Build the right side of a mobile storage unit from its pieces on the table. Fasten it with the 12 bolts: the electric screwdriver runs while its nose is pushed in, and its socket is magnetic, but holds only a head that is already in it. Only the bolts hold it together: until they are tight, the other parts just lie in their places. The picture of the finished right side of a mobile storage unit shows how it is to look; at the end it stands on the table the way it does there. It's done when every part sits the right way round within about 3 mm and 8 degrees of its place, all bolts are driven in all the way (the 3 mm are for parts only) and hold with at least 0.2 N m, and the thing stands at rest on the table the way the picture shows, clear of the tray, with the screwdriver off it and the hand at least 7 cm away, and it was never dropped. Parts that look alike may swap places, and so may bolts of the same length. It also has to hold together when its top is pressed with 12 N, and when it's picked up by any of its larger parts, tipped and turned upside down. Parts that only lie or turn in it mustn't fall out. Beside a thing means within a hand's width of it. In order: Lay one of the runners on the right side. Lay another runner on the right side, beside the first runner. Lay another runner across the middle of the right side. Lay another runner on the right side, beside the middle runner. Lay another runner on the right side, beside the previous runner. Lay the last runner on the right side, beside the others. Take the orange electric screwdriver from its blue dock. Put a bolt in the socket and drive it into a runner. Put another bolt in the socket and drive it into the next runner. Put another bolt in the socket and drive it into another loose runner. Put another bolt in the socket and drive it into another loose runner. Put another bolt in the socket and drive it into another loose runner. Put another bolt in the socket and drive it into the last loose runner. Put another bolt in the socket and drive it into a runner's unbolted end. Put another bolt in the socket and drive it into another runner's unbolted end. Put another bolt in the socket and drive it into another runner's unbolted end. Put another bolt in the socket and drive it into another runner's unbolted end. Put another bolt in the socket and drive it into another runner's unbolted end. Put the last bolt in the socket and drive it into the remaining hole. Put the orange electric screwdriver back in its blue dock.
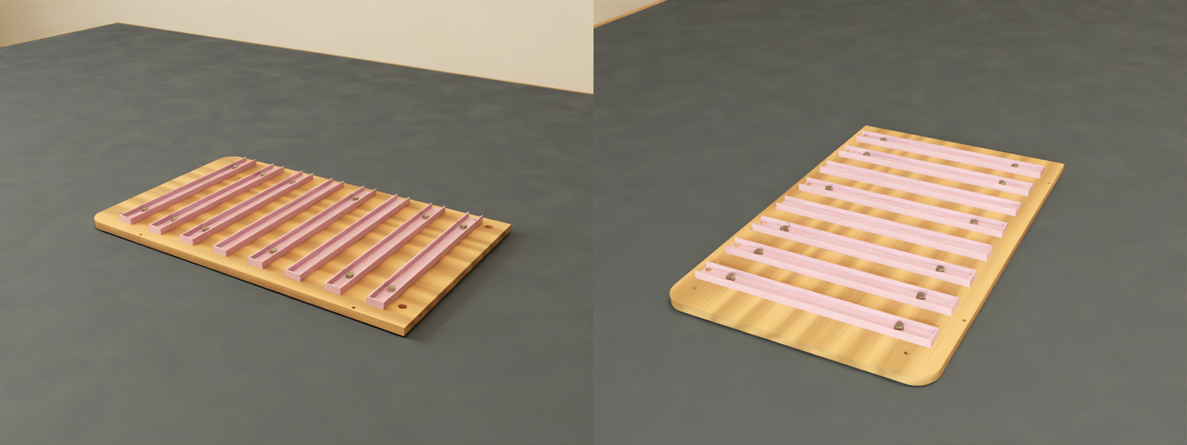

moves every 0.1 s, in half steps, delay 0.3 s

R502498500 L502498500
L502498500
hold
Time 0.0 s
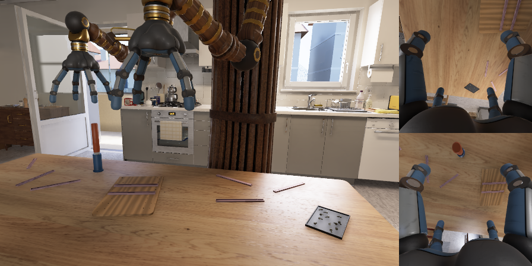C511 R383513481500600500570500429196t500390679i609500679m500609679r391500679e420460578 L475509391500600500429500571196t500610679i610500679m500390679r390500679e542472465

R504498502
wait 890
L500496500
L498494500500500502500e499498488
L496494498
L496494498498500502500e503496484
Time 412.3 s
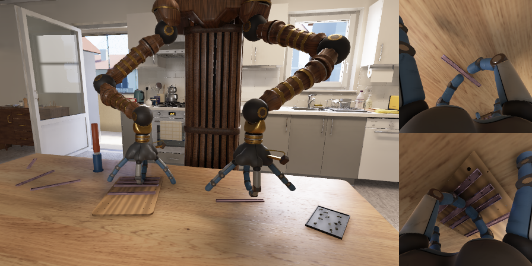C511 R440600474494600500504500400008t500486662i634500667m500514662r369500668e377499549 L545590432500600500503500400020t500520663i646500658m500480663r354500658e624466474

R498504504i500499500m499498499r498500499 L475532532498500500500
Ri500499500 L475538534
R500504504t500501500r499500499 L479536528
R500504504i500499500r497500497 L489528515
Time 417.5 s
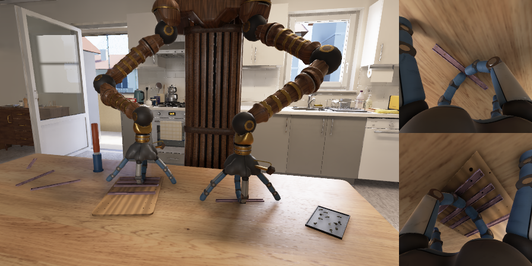C511 R439601475494600499506499400007t500487662i637501664m500513662r365500667e377499550 L538601440500600500503500400005t500512664i637500665m500487664r363500665e619475475

hold
hold
hold
hold
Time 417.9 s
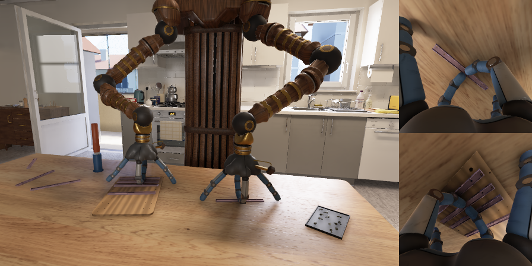C511 R439600475494600499506499400007t500487662i637501664m500513662r365500667e377499550 L538601440500600500503500400005t500512664i637500665m500487664r363500665e619475475

hold
hold
hold
hold
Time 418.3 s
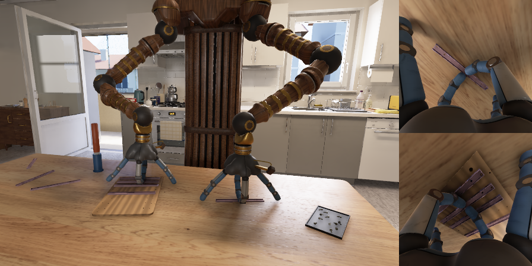C511 R439600475494600498506499400007t500487662i637501664m500513662r365500667e377499550 L538601440500600500503500400005t500512664i637500665m500487664r363500665e619475475

hold
hold
hold
hold
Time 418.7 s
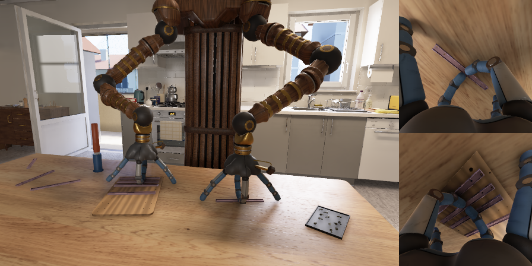C511 R439600475494600498506499400007t500487662i637501664m500513662r365500667e377499550 L538601440500600500503500400006t500512664i637500665m500487664r363500665e619475475

hold
hold
hold
hold
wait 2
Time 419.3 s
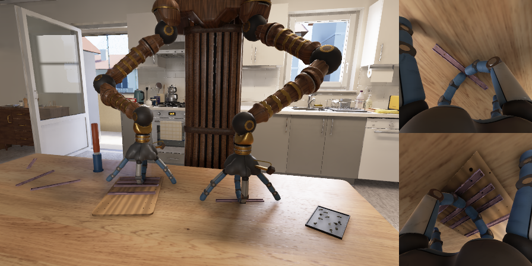C511 R439601475494600498506499400007t500487662i637501664m500513662r365500667e377499550 L538601440500600500503500400006t500512664i637500665m500487664r363500665e619475475

hold
hold
hold
hold
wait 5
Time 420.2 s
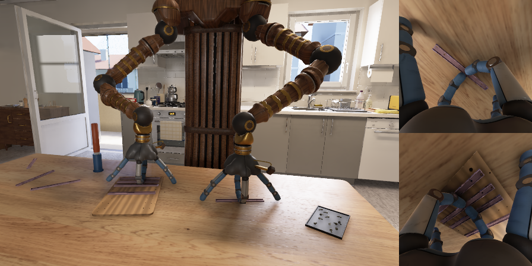C511 R439600475494600498506499400007t500487662i637501664m500513662r365500667e377499550 L538601440500600500503500400006t500512664i637500665m500487664r363500665e619474475

hold
hold
hold
hold
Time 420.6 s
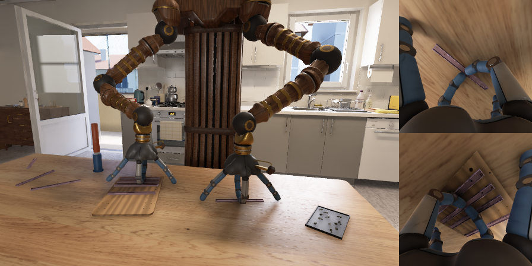C511 R439600475494600498506499400007t500487662i638501664m500513662r365500667e377499550 L538601440500600500503500400006t500512664i637500665m500487664r363500665e619475475

hold
hold
hold
hold
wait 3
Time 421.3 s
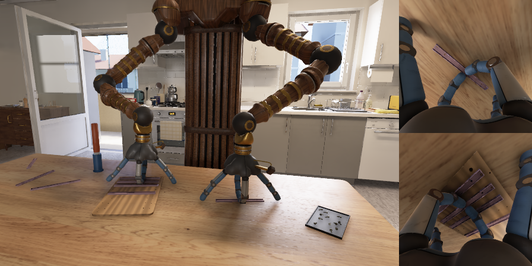C511 R439600475494600498506499400007t500487662i638501664m500513662r365500667e377499550 L538601440500600500503500400005t500512664i637500665m500487664r363500665e619475475

hold
hold
hold
hold
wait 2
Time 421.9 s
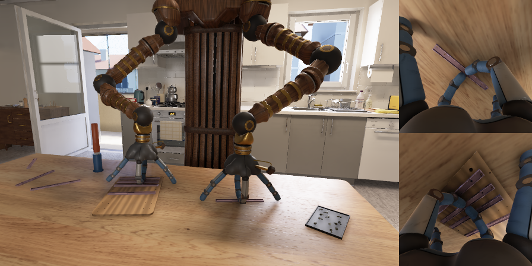C511 R439601475494600498506499400007t500487662i638501664m500513662r365500667e377499550 L538601440500600500503500400006t500512664i637500665m500487664r363500665e619475475

hold
hold
hold
hold
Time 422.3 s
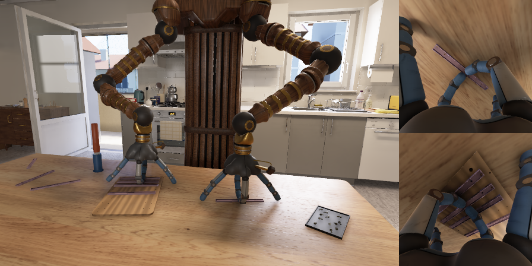C511 R439600475494600498506499400007t500487662i638501664m500513662r365500667e377499550 L538601440500600500503500400006t500512664i637500665m500487664r363500665e619475475

hold
hold
hold
hold
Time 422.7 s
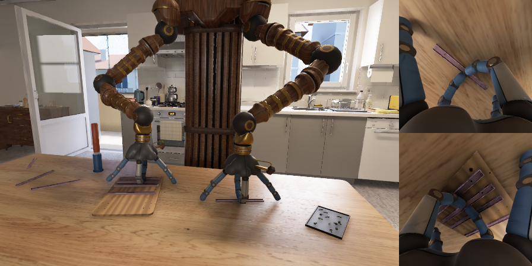C511 R439601475494600498506499400007t500487662i638501664m500513662r365500667e377499550 L538601440500600500503500400005t500512664i637500665m500487664r363500665e619475475

hold
hold
hold
hold
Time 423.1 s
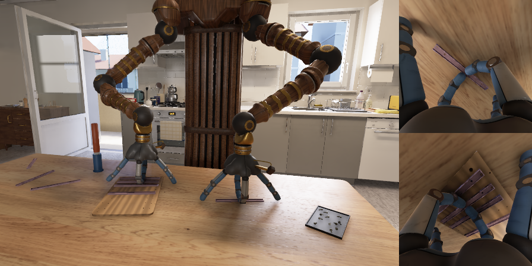C511 R439600475494600498506499400007t500487662i638500664m500513662r365500667e377499550 L538601440500600500503500400006t500512664i637500665m500487664r363500665e619475475

hold
hold
hold
hold
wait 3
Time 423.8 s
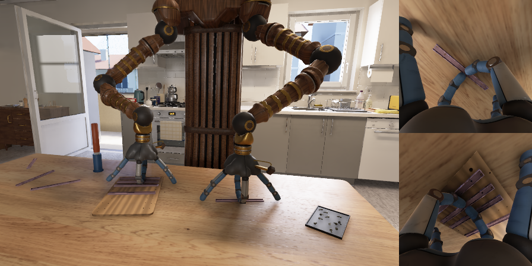C511 R439600475494600498506499400007t500487662i638500664m500513662r365500667e377499550 L538601440500600500503500400005t500512664i637500665m500487664r363500665e619475475

hold
hold
hold
hold
hold
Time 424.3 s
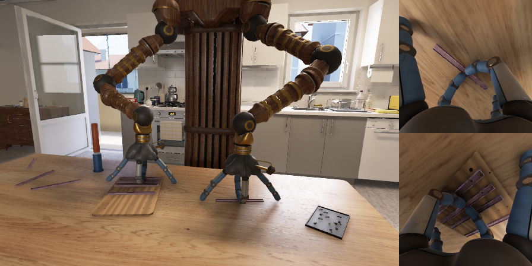C511 R439601475494600498506499400007t500487662i638500664m500513662r365500667e377499550 L538601440500600500503500400005t500512664i637500665m500487664r363500665e619474475

hold
hold
hold
hold
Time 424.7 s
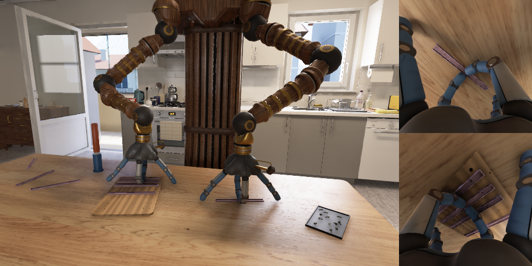C511 R439600475494600498506499400007t500487662i638500664m500513662r365500667e377499550 L538601440500600500503500400006t500512664i637500665m500487664r363500665e619475475

hold
hold
hold
hold
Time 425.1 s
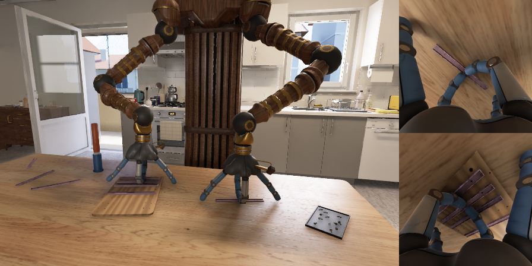C511 R439601475494600498506499400007t500487662i638500664m500513662r365500667e377499550 L538601440500600500503500400005t500512664i637500665m500487664r363500665e619475475

hold
hold
hold
hold
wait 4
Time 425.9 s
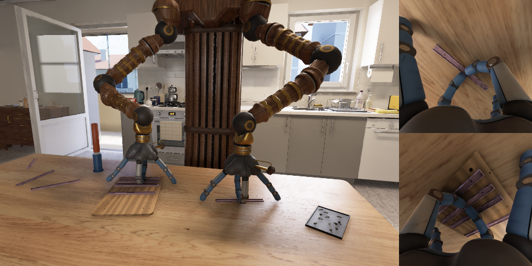C511 R439601475494600498506499400007t500487662i638500664m500513662r365500667e377499550 L538601440500600500503500400006t500512664i637500665m500487664r363500665e619475475

hold
hold
hold
hold
hold
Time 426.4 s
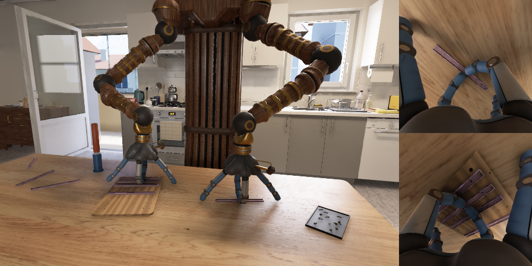C511 R439600475494600498506499400007t500487662i638500664m500513662r365500667e377499550 L538601440500600500503500400006t500512664i637500665m500487664r363500665e619474475

hold
R500502502
hold
hold
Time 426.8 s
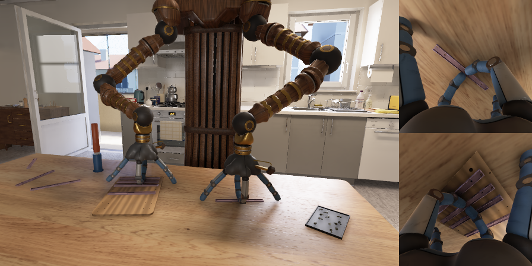C511 R439601475494600499506499400007t500487662i638500664m500513662r365500667e377499550 L538602440500600500503500400006t500512664i637500665m500487664r363500665e619475475

hold
hold
hold
hold
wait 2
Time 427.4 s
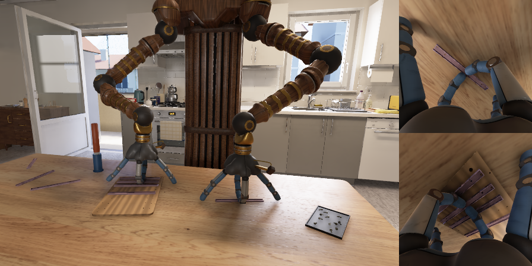C511 R439600475494600499506499400007t500487662i638500664m500513662r365500667e377499550 L538601440500600500503500400006t500512664i637500665m500487664r363500665e619475475

hold
hold
hold
hold
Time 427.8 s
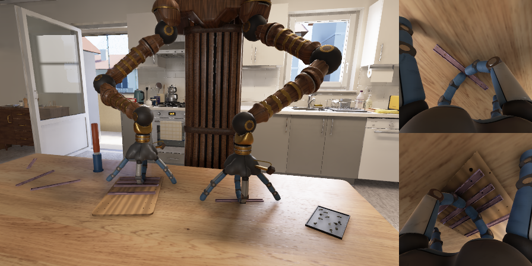C511 R439601475494600499506499400007t500487662i638500664m500513662r365500667e377499550 L538602440500600500503500400005t500512664i637500665m500487664r363500665e619475475

hold
hold
hold
hold
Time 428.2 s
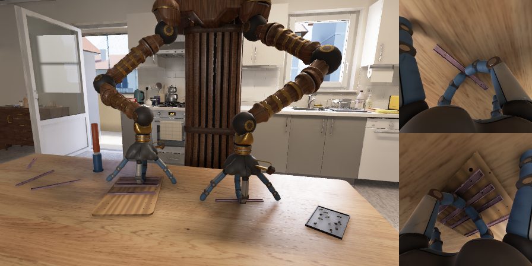C511 R439600475494600499506499400007t500487662i638500664m500513662r365500667e377499550 L538601440500600500503500400005t500512664i637500665m500487664r363500665e619475475

hold
hold
hold
hold
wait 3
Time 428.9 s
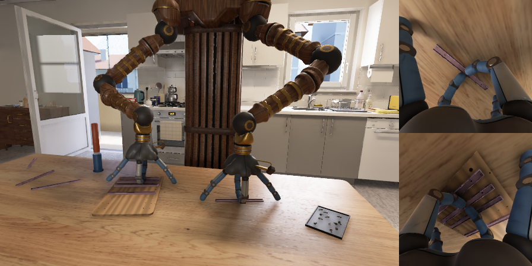C511 R439600475494600498506499400007t500487662i638500664m500513662r365500667e377499550 L538601440500600500503500400005t500512664i637500665m500487664r363500665e619474475

hold
hold
hold
hold
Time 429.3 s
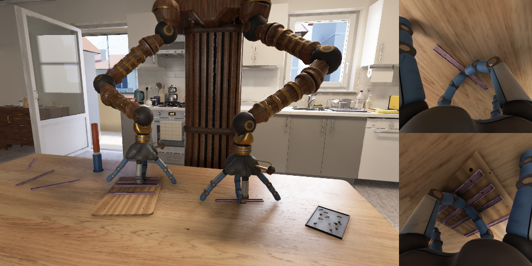C511 R439601475494600499506499400007t500487662i638500664m500513662r365500667e377499550 L538601440500600500503500400005t500512664i637500665m500487664r363500665e619475475

hold
hold
hold
hold
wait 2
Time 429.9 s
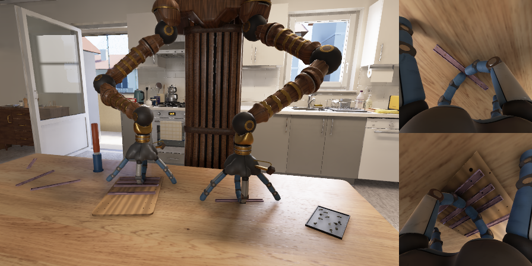C511 R439601475494600499506499400007t500487662i638500664m500513662r365500667e377499550 L538602440500600500503500400005t500512664i637500665m500487664r363500665e619475475

hold
hold
hold
hold
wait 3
